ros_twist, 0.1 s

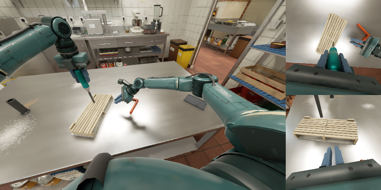R 577 -24 82, 25 73 -64, 97 -20 15, 11. L 579 102 272, 1 0 -100, -27 -96 0, 35. Base. Head -21 42. Camera 108 -30 527, 69 -26 -67, -35 -93 0

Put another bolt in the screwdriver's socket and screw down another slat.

right_twist: {linear: {x: -0.062, y: -0.208, z: -0.008}, angular: {x: -0.44, y: -0.36, z: 0.24}}
right_gripper: {position: 0.011}
left_twist: {linear: {x: 0.000, y: 0.000, z: 0.000}, angular: {x: 0.00, y: 0.00, z: 0.00}}
left_gripper: {position: 0.000}
cmd_vel: {linear: {x: 0.000, y: 0.000}, angular: {z: 0.00}}
head: {pan: 0.00, tilt: 0.00}
